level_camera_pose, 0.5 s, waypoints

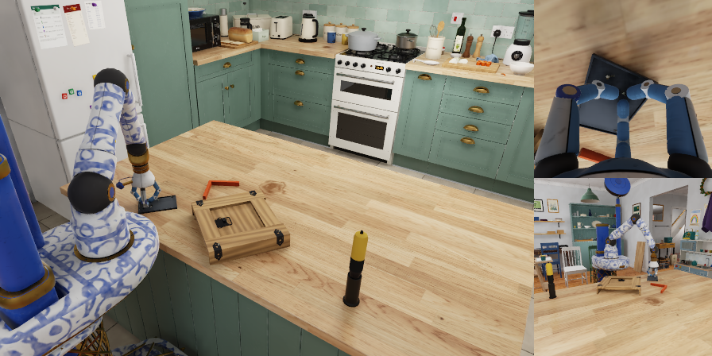R -478 857 1320, 0 100 0, -17 0 98, 14, tips 0 -15 132, 13 7 132, -12 8 133. Base. Camera 868, 0 49 87, 100 0 0
R381714580500600500483500598014t500500500i500500500m500500500 B500500500

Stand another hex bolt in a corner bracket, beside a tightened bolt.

R381717580500600500483500598014
